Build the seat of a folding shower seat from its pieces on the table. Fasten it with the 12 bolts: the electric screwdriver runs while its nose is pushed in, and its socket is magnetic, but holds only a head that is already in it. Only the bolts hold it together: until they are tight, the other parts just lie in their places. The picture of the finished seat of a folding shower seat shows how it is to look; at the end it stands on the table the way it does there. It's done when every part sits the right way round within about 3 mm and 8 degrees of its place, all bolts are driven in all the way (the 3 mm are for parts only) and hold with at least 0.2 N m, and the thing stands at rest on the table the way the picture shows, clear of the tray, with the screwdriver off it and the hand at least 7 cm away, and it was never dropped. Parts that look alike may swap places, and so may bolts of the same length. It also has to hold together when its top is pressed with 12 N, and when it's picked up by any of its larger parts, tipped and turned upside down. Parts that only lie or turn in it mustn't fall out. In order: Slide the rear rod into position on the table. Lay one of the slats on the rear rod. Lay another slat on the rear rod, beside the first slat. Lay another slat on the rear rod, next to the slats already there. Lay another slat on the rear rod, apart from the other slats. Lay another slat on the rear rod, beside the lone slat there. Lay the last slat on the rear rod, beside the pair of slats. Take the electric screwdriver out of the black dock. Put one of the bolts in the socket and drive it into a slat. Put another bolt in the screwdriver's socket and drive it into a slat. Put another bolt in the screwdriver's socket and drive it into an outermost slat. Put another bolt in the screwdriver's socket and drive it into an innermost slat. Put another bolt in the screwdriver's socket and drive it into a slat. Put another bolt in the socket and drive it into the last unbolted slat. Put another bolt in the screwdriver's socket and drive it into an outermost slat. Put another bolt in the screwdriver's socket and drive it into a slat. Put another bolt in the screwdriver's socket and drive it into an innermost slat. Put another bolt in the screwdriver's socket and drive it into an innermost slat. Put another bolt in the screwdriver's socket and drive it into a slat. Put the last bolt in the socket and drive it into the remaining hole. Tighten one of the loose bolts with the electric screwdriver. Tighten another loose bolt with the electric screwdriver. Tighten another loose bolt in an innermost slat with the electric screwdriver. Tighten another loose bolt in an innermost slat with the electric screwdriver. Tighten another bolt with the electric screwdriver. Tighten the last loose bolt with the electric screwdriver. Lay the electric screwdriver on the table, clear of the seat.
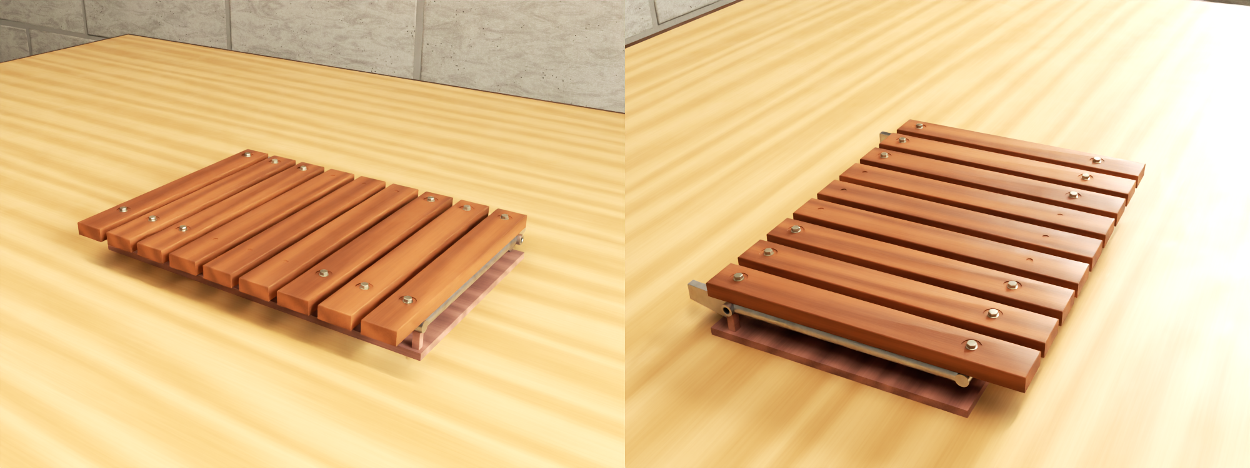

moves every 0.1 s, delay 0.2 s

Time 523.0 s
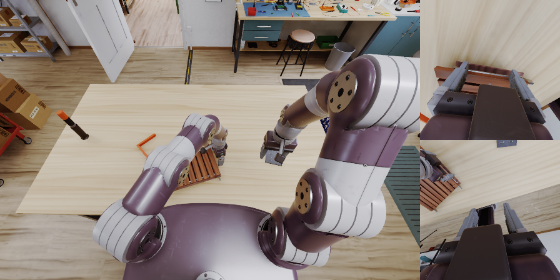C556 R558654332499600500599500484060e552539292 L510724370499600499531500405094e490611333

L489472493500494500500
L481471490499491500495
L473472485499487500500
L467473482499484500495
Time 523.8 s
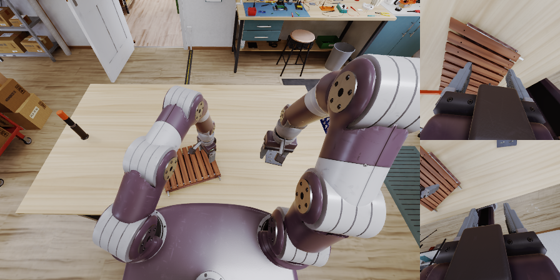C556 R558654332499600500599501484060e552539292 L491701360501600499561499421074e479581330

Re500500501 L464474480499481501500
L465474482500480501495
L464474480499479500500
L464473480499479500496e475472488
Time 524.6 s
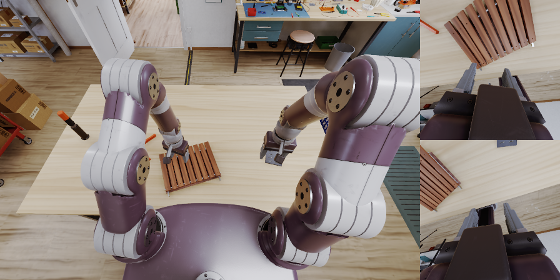C556 R558654332499600500599501484060e552539293 L463680344500600499595499468060e460558320

L471478482499479500500
L476481485500482500500
L483487489499487501500
L489491493499491501500
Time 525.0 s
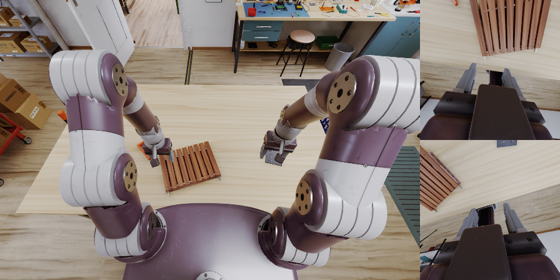C556 R558654332499600500599501484060e552539293 L448668336501600500600499503060e449547308

L494495497
hold
hold
hold
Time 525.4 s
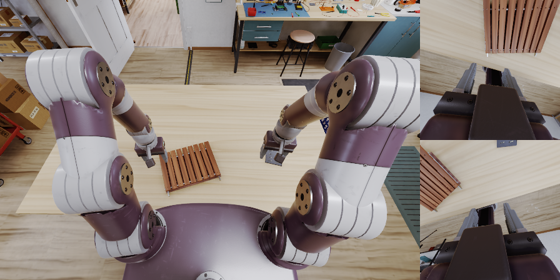C556 R558654332500600500599500484060e552540293 L445666334500600499599500511060e448545305

hold
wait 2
B500502500
B500508500
B500516500
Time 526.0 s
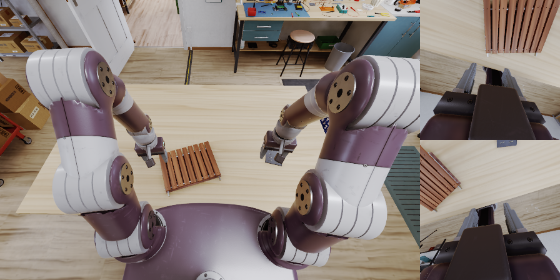C556 R558654332500600500599500484060e552539293 L445666334500600499599500511060e448545305

B500524500
B500531500
B499538500
B499544500
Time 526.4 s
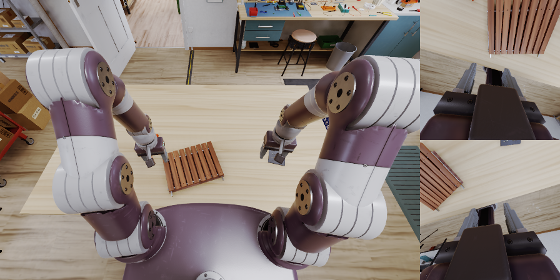C556 R557654332499600500599501484060e550539293 L444665334500600499599500511060e446545305

B500549500
B500554500
B499559500
B499562500
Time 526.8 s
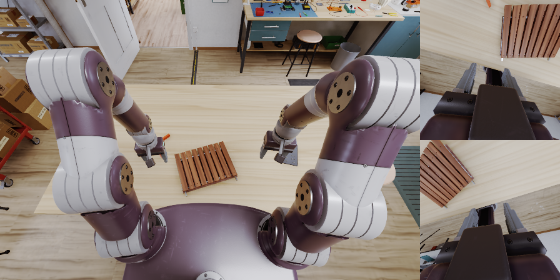C556 R558654332499600500599501484060e548540293 L445666334500600499599500511060e444545306

B499565500
B499568500
B500570500
B500570500
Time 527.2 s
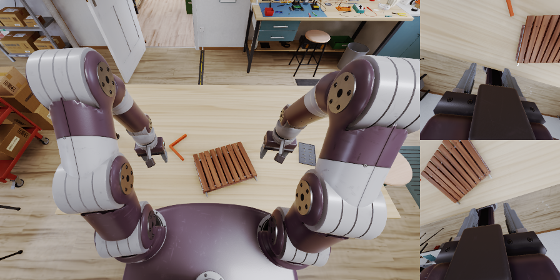C556 R558654332499600500599501484060e548539293 L445666334500600499599500511060e444545305

B499569500
B499568500
B499566500
B499564501
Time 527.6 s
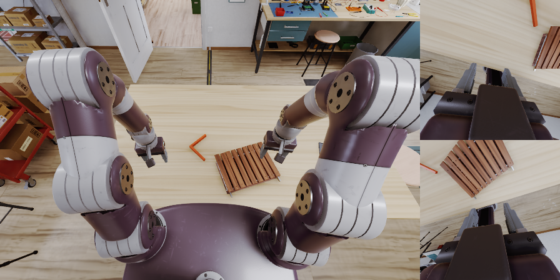C556 R558654332500600500599500484060e549539293 L445666334500600499599500511060e445545305

B500560501
B500555500
B499551500
B499545500
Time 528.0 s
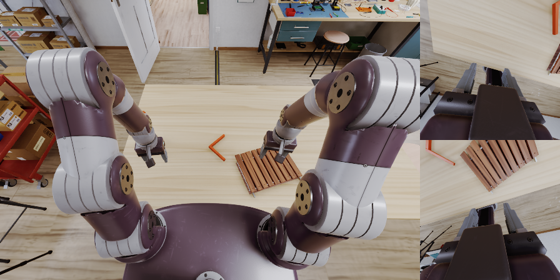C556 R558654332500600500599500484060e550540293 L446666334500600499599500511060e446545306

B500539500
B500532500
L502499499 B500525500
B500518500
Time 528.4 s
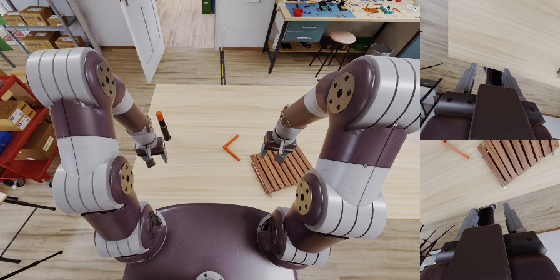C556 R559654332500600500599500484060e552539293 L446666334500600499599500511060e447545305

B500511500
hold
hold
hold
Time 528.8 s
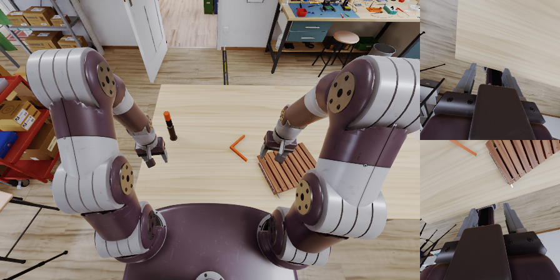C556 R559654332500600500599500484060e553540293 L446666334500600499599500511060e449545305

hold
hold
hold
hold
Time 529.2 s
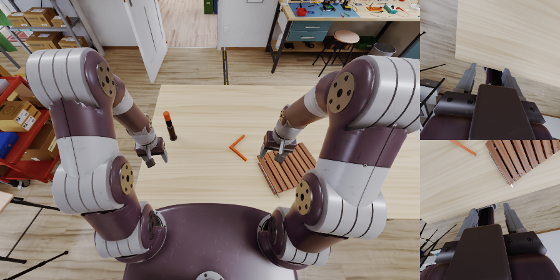C556 R558654332499600500599500484060e552540293 L445666334500600499599500511060e448545305

hold
hold
hold
hold
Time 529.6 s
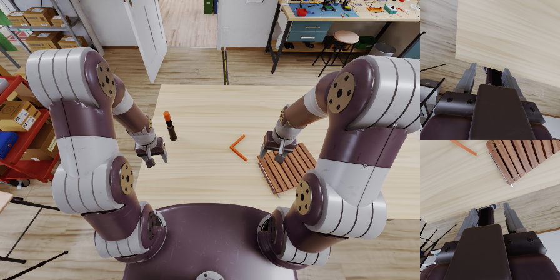C556 R558654332500600500599500484060e552539293 L445666334500600499599500511060e448545305

hold
hold
R500503499e500504500 L500503499
R500511499e500512500 L500511499e500512500
R500519499e500520500 L500519499e500520500
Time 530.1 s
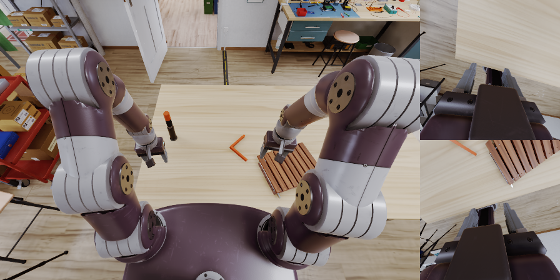C556 R558654332500600500599500484060e552539293 L445666334500600499599500511060e448545305

R500524499e500525499 L500524499e500525499
R500525499e500527499 L500525499e500527499
R500524498e500526499 L500524499e500525499
R500521498e500522499 L500521499e500522499
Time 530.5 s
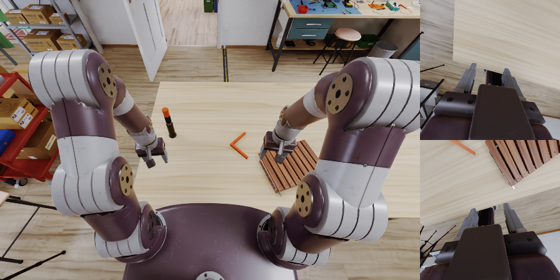C556 R558655332500600500599500484060e552541293 L445667334500600499599500511060e448546305

R500514499e500516500 L500514499
R500506499 L500506499
R500501499
hold
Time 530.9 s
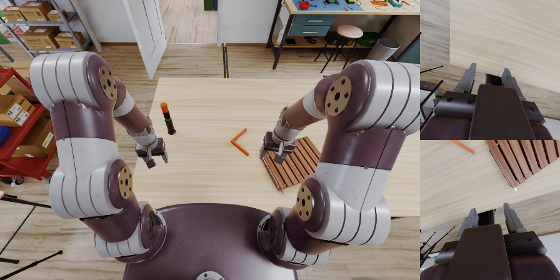C556 R558655332500600500599500484060e552541293 L445667334500600499599500511060e448547305

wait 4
L500499499
hold
hold
R499500500
R496503504502498500500
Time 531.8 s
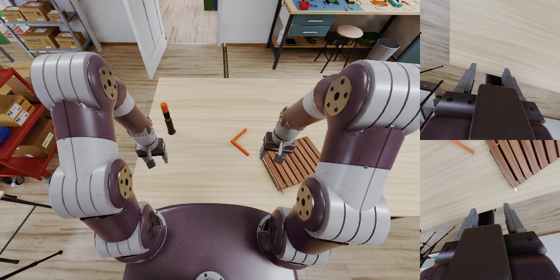C556 R558656332500600500599500484060e552541293 L445667334500600499599500511060e448547305

R492507510505496499496
R488511517508495499500
R483514524510493499500
R476517530513491499500
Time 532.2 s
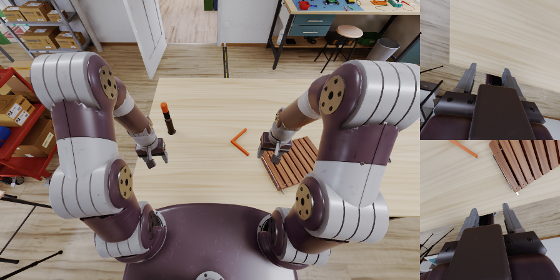C556 R556658336500600504599500488056e551542295 L445667334500600499599500511060e448547305

R471518534514490500500
R468516535515490501500
R466515533515490501500
R464513531515490502500
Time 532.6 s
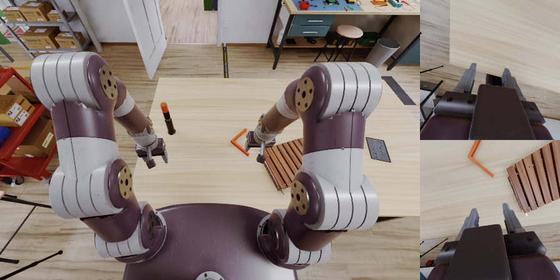C556 R543667352499597525600500503056e545550305 L445667334500600499599500511060e448547305

R461512530516490502500
R459511529515491503500
R458510529515491504500
R458509528515491504500
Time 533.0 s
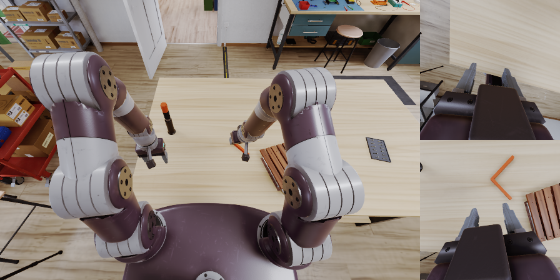C556 R527673366492589545598500518056e537558313 L445667334500600499599500511060e448547305

R457507526515491504500
R456506525515492505500
R456505525515492506500
R456504524515492506500
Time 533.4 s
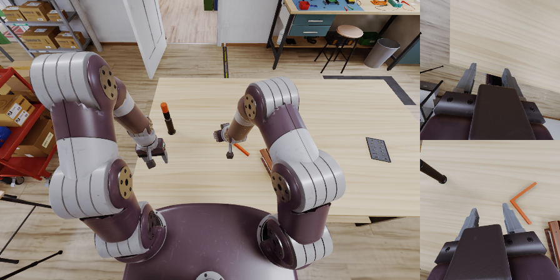C556 R508677378481577561595500530056e528569318 L445667334500600499599500511060e448547305

R455503522515492506500
R454501520515492507500
R454500518514493507500
R453498517515493508500
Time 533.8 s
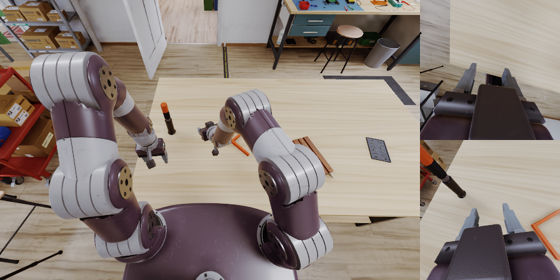C556 R488679389467560573591500541056e519581322 L445667334500600499599500511060e448547305

R453497516515493508500
R453496515515493509500
R454495512515493509500
R459495509514494508500
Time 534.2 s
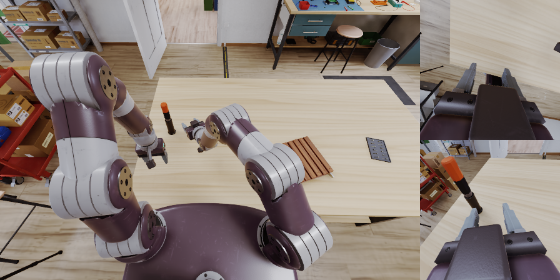C556 R467679397454539580587501550056e510595323 L445667334500600499599500511060e448547305

R466495507511495507500
R476496504508497506500
R487497501505498504500
R495497500
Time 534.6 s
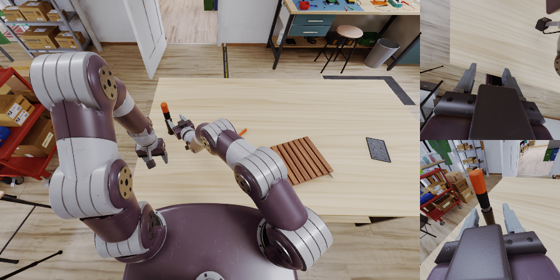C556 R452678401445520581583500556056e505608323 L446667334500600499599500511060e448547305

hold
R501499499501500500500
hold
hold
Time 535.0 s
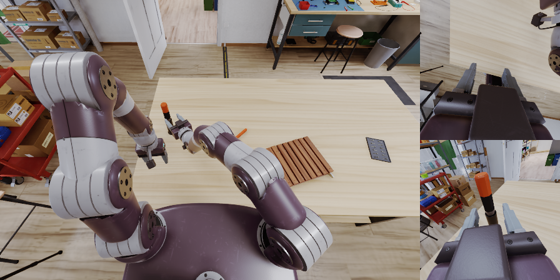C556 R450677401444518581582500557056e504610323 L445667334500600499599500511060e448547305

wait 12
R500499499
R498500501
R496503504
R494508507
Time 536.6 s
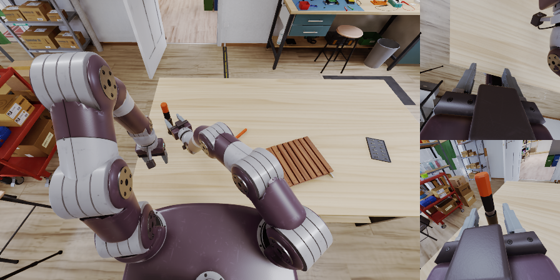C556 R449678402444517581582500557056e504610323 L445667334500600499599500511060e448547305

R491510510
R490511511500499500500
R491510511
R492506511
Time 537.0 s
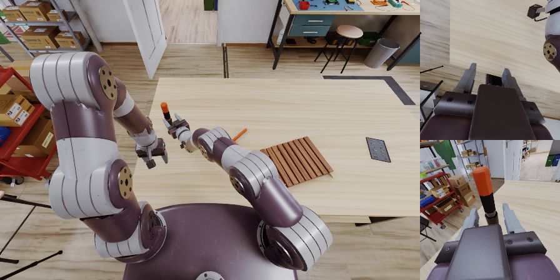C556 R445682406444517581582500557056e504619323 L445667334500600499599500511060e448547305

R492503510
R493503509
R494502508
R496501505
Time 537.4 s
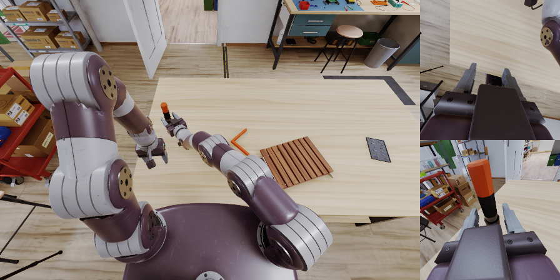C556 R441685412443518581582500557056e504628323 L446667334500600499599500511060e448547305

R498500502500500501500
hold
R501498499500500500500
hold
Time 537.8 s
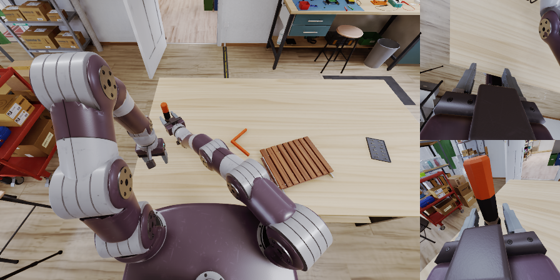C556 R440686413443517581582501557056e504632322 L446667334500600499599500511060e448547305

R501499499
hold
hold
R501498499500500500460
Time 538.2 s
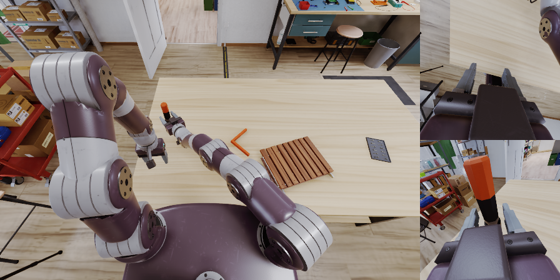C556 R440686413443518581582501557056e504632322 L446667334500600499599500511060e448547305

R501498499500500500460
R501499499500500500460
R501499499500500500490
R501499499500500500490
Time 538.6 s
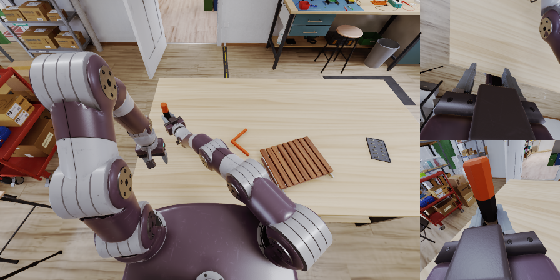C556 R440686413443518581582501557032e504632323 L445667334500600499599500511060e448547305

R501499499500500500490
hold
hold
hold
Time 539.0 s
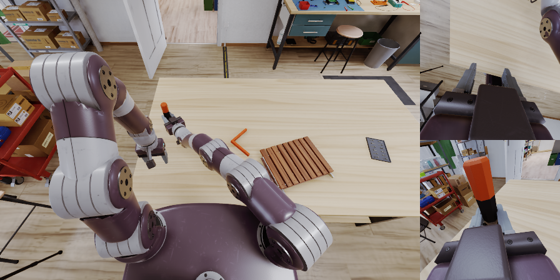C556 R440686414443518581582501557032e504632323 L445667334500600499599500511060e448547305

hold
hold
hold
hold
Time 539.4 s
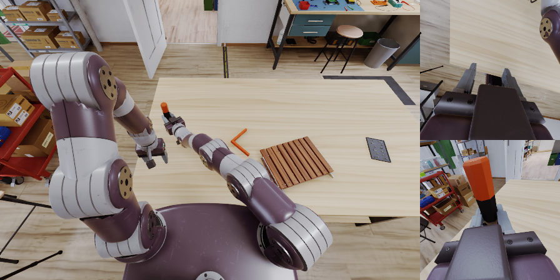C556 R440686414443518581582501557032e504632323 L445667334500600499599500511060e448547305

hold
hold
hold
hold
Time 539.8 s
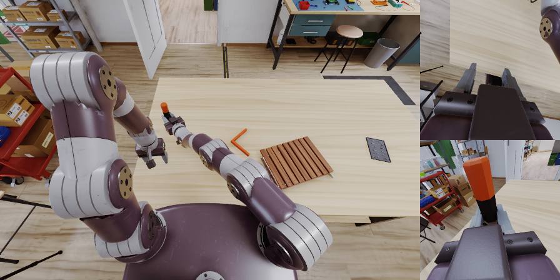C556 R439686414443518581582500557032e504632323 L445667334500600499599500511060e448547305

hold
hold
hold
R501497498 L501496499
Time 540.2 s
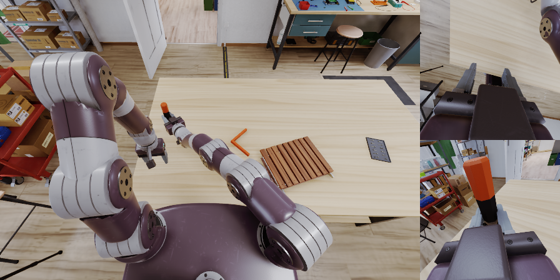C556 R439686414443518581582500557032e504632323 L445667334500600499599500511060e448547305

R500494498 L501492499
R500488498 L501488498
R500481498 L501483497
R501474499 L501479498
